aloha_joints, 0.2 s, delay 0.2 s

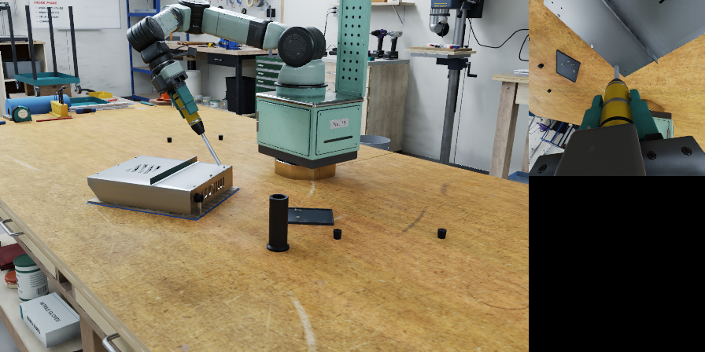R joints 65 76 84 109 132 -79 -140, 378 -58 981, -31 40 -86, -13 -91 -38, 36. Camera 1094 1133 1217, -61 -74 -29, -78 63 1
[1.131, 1.329, 1.461, 1.901, 2.309, -1.371, -2.438, 0.38]

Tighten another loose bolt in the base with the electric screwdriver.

[1.149, 1.327, 1.463, 1.938, 2.308, -1.356, -2.425, 0.28]
